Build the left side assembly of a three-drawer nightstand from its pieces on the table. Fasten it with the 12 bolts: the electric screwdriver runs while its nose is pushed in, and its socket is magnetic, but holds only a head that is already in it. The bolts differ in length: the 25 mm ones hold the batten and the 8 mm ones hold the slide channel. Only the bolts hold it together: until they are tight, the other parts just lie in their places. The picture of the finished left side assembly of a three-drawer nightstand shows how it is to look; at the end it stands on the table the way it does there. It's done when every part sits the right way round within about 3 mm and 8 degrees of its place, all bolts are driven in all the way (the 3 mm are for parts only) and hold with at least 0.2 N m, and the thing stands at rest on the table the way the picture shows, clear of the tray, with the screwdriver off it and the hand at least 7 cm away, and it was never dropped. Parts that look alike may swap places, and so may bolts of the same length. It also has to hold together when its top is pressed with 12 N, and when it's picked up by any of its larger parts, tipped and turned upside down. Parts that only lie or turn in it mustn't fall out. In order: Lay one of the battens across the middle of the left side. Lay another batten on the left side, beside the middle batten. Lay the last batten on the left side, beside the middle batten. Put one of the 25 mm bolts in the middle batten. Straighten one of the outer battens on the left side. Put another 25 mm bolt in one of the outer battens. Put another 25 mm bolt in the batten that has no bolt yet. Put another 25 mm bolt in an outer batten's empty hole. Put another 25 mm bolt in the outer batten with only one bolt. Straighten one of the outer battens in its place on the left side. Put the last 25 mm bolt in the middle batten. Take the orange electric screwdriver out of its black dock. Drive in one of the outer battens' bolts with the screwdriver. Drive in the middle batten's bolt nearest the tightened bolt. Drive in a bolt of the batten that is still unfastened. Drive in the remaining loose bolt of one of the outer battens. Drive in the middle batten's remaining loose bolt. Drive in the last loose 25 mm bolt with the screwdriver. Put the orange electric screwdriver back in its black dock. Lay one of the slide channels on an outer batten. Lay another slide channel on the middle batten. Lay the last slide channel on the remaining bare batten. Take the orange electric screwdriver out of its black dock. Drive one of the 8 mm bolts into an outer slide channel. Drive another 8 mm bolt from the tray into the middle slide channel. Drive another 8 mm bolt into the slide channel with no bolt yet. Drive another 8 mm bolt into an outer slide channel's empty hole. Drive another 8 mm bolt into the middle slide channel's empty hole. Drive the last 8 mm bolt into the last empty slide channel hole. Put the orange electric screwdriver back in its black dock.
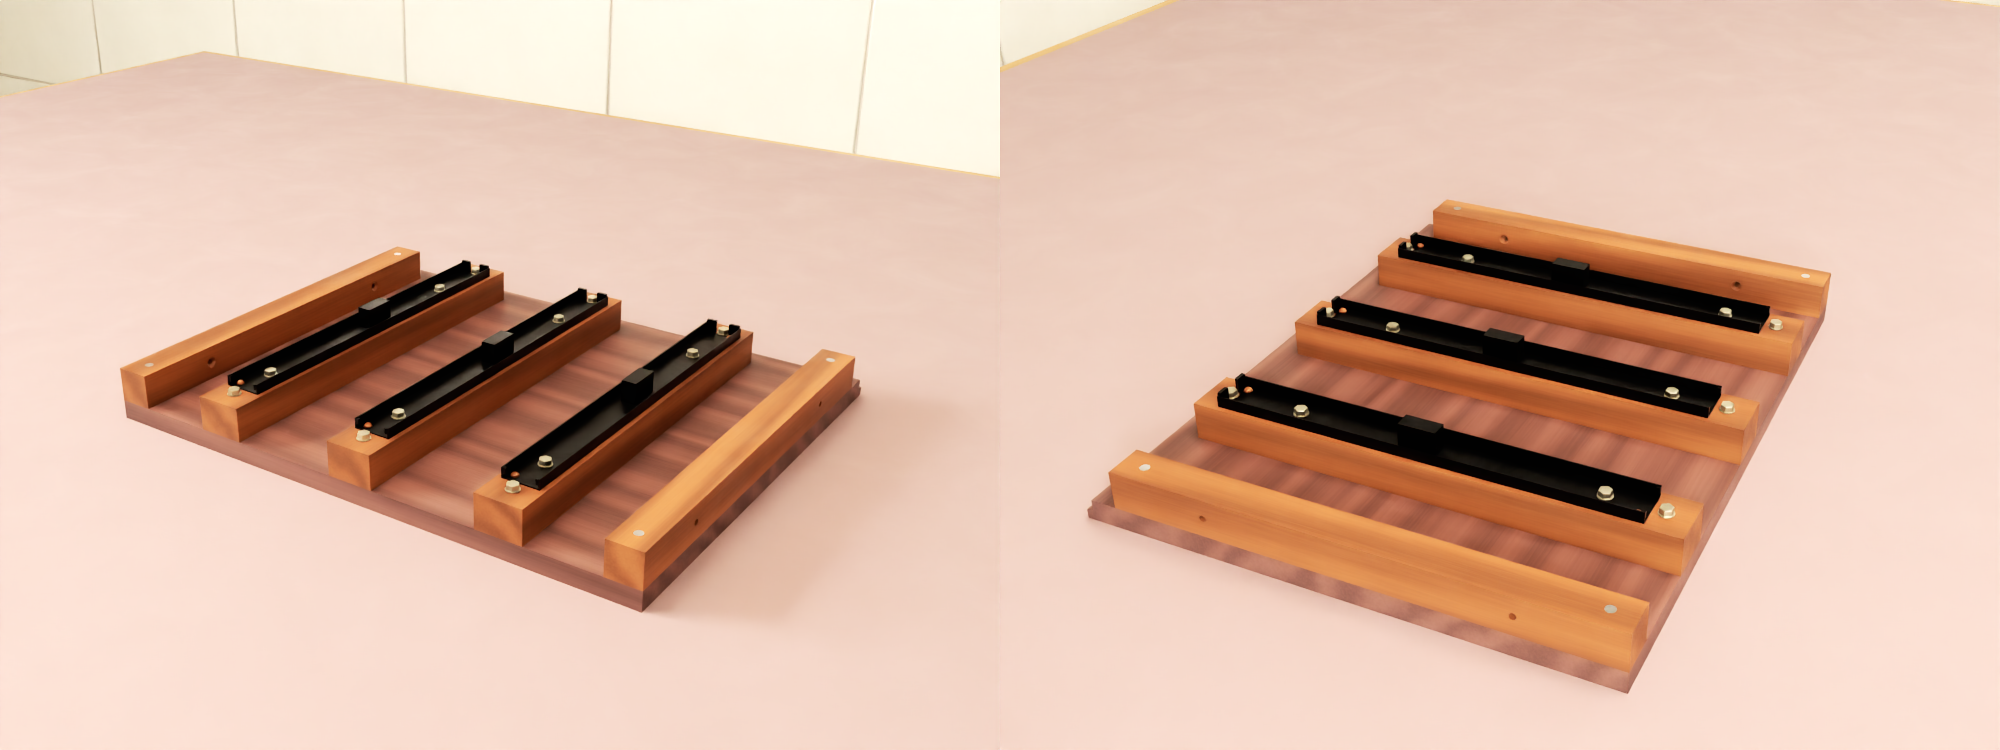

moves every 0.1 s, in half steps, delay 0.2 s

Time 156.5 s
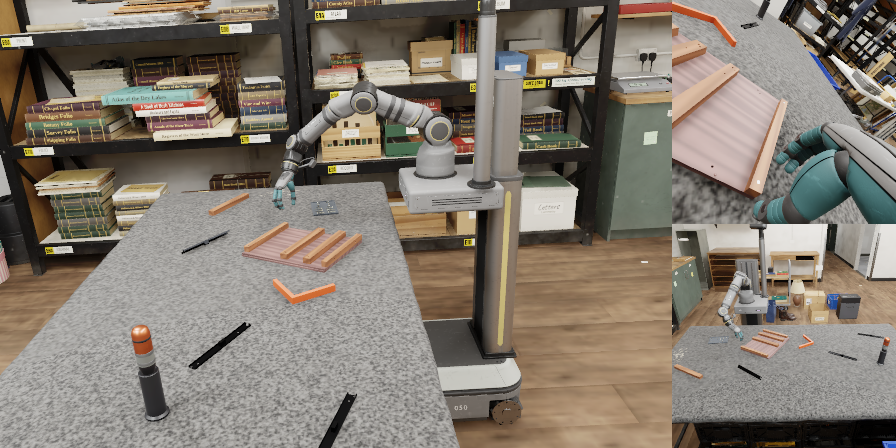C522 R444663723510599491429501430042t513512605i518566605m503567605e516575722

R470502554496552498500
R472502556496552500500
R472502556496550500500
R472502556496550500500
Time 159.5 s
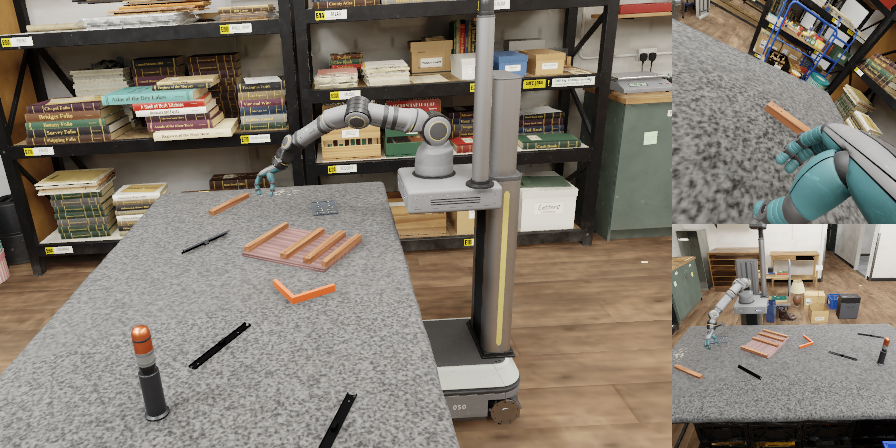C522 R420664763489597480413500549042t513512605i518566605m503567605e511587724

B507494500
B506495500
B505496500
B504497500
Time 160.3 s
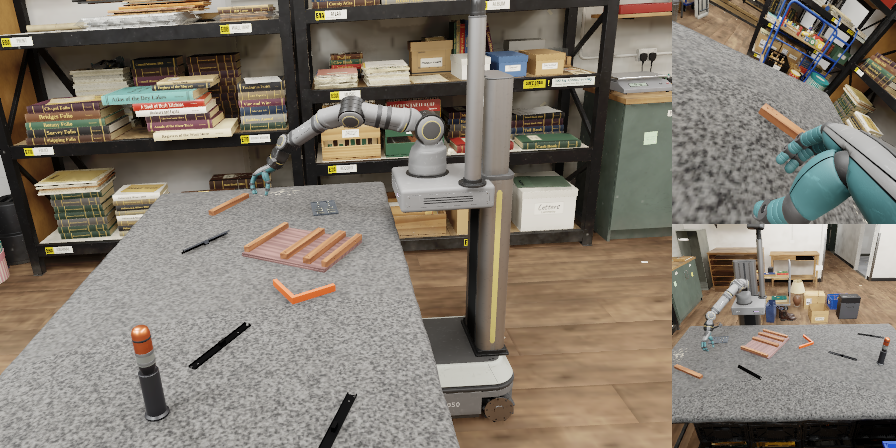C522 R416664767489597479413500549042t513512605i518566605m503567605e506587728

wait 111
R502498500500496500500
R506498497502490500500
R511498495502482500500
R517498490504472498500
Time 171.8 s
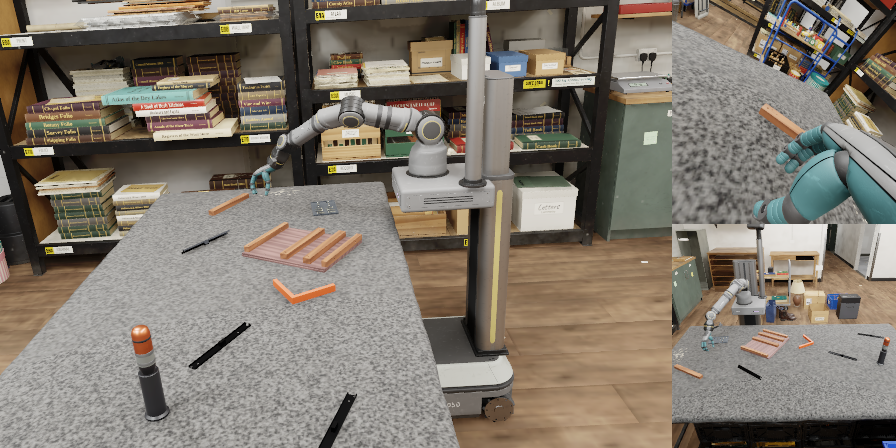C522 R416664767489597479412500548042t513512605i518566605m503567605e506587728

R521498488506464497500
R524500485506456497500
R528502485506454499500
R528500485506452499500
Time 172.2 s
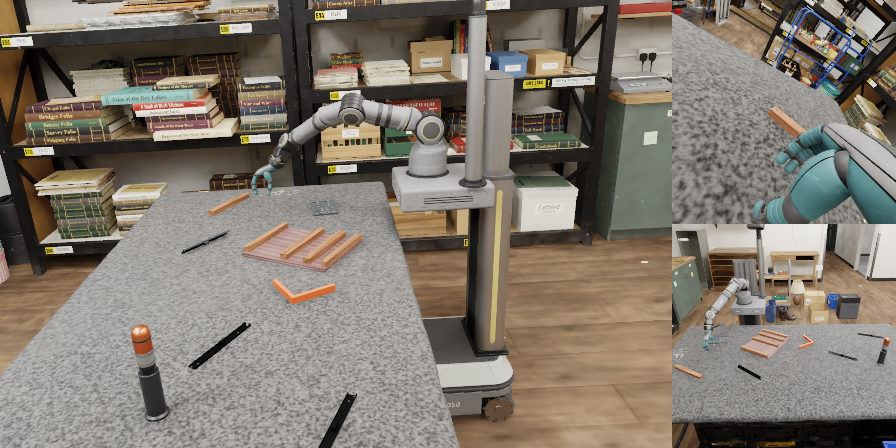C522 R418664765492598480407500537042t513512605i518566605m503567605e507585730

R530500484506452499500
R528498485508450499500
R528498483508450499500
R528500483506450499500
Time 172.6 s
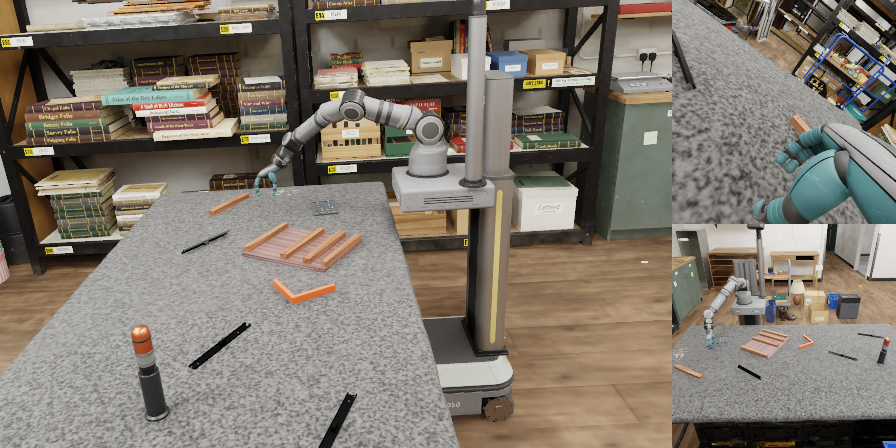C522 R423664763497598483401500512042t513512605i518566605m503567605e508582733

R530498482506452499500
R530498482506452501500
R530498482506452501500
R530500482506452503500
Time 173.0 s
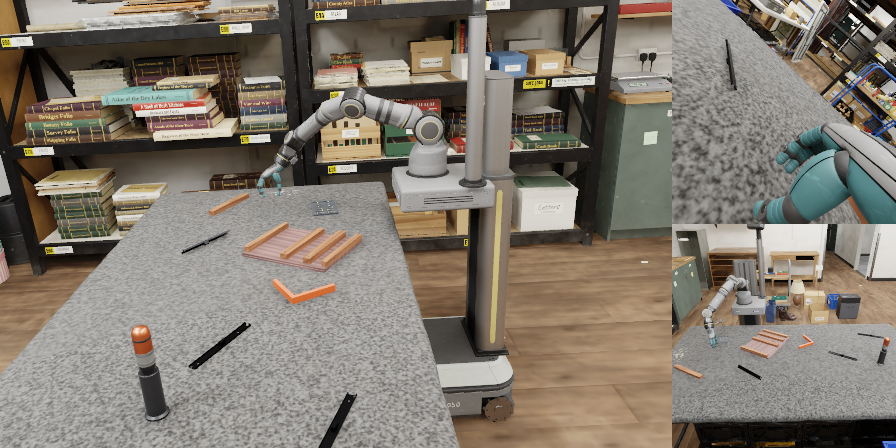C522 R427664760502599487401500485042t513512605i518566605m503567605e508581735

R530500482506452503500
R530500482506450503500
R532500482506450503500
R532498482506450503500
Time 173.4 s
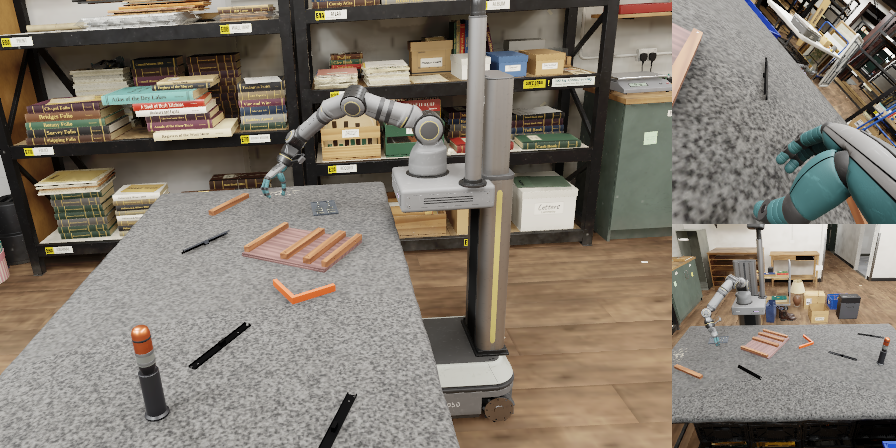C522 R432664757503600491408499460042t513512605i518566605m503567605e509579736

R532500484504452504500
R532500482504452504500
R532502484504452504500
R530502482504452504500
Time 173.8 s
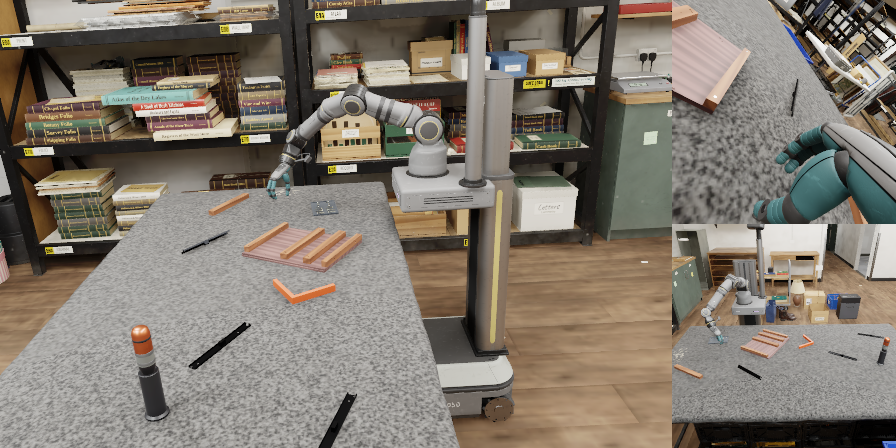C522 R437664754503600496422500437042t513512605i518566605m503567605e509579737

R528502485504456504500
R524500485502462504500
R519500490502472504500
R511498493500482502500
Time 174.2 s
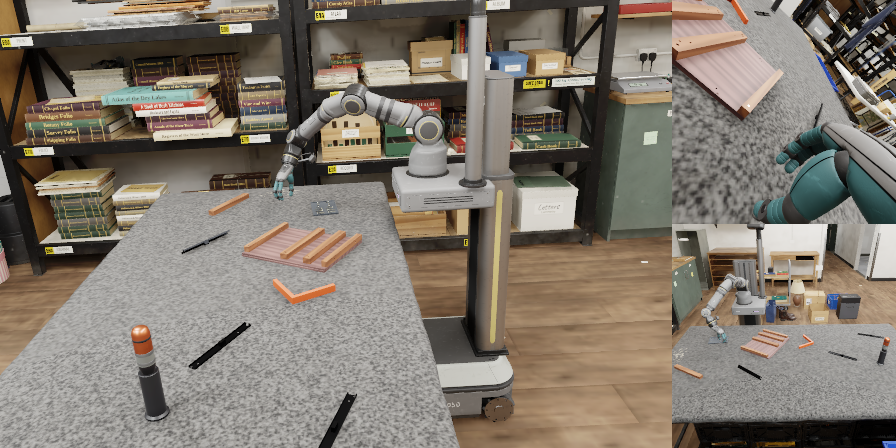C522 R441665752501600499441500419042t513512605i518566605m503567605e509579737

hold
R502498500500496500500
R500500500500498500500
hold
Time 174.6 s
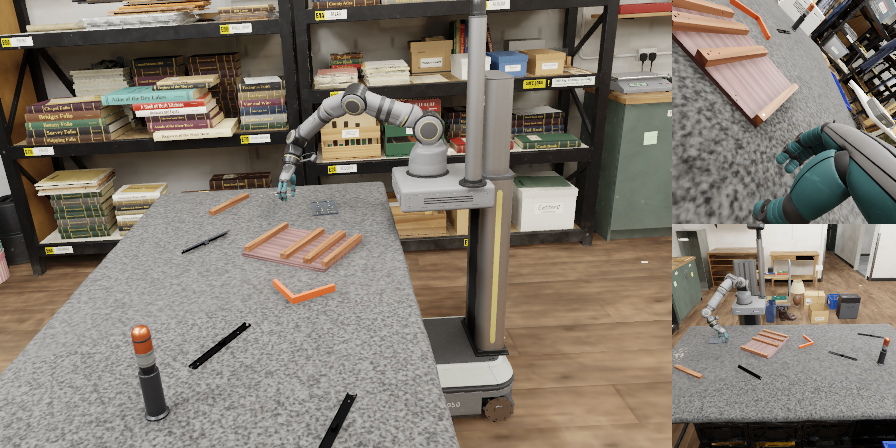C522 R444665750500600500452500412042t513512605i518566605m503567605e510578737

R500500500
hold
hold
B498497500
B494491500
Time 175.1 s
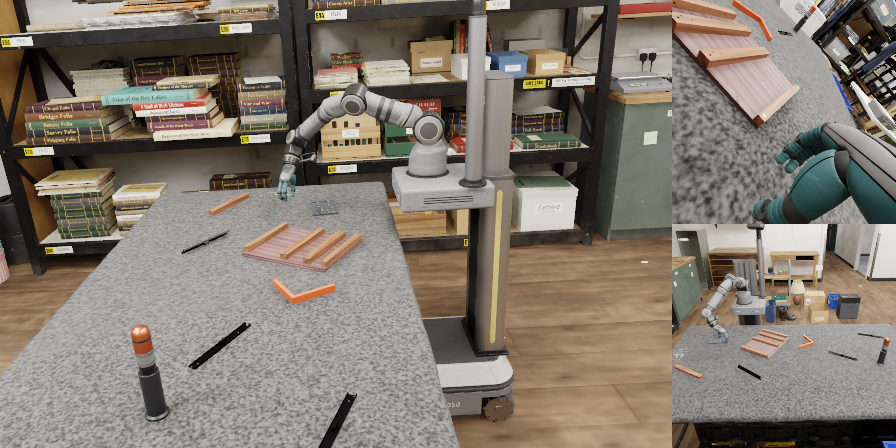C522 R444665750500600500453500412042t513512605i518566605m503567605e509579737

B488482500
B482473500
B476464500
R502498504 B472457500
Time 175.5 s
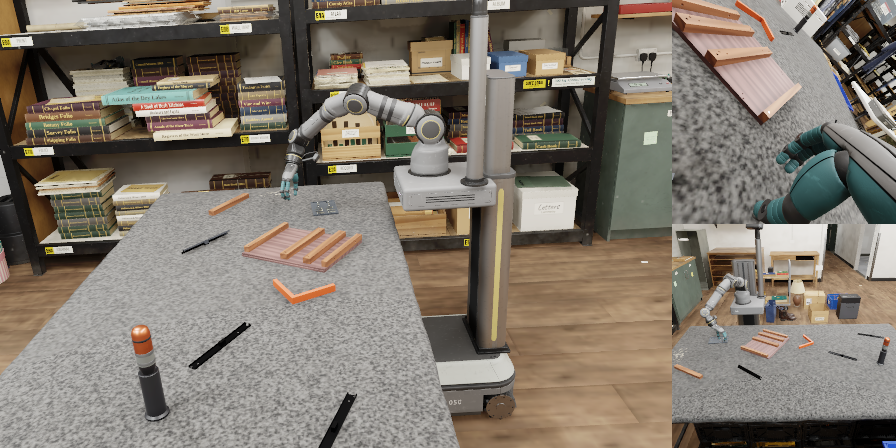C522 R447665755500600500453500412042t513512605i518566605m503567605e512579741

B468452500
B465447500
B462443501
B461441501
